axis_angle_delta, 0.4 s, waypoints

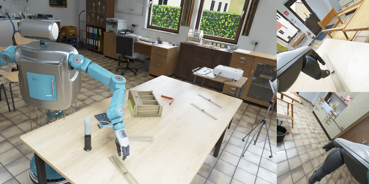R 401 -431 217, 0 0 -100, 100 0 0, 96, tips 15 -12 123, 21 106 124, 4 106 125. L 524 635 110, 4 4 -100, -73 -68 -6, 11, tips 15 -28 125, 15 -66 125, 6 -44 74. Base. Camera 1343 749 841, -91 -7 -40, -12 99 10

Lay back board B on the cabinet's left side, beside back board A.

right rotation: 0.10 0.47 0.88 0.1; thumb: 0.0 0.0 0.0; index: 0.0 0.0 0.0; middle: 0.0 0.0 0.0
left position: 0.2 1.6 -6.2; rotation: -0.09 0.00 1.00 0.5; gripper: 1.2; thumb: 0.0 0.0 0.0; index: 0.0 0.0 0.0; middle: 0.0 0.0 0.0
base: 0.0 0.0 0.0
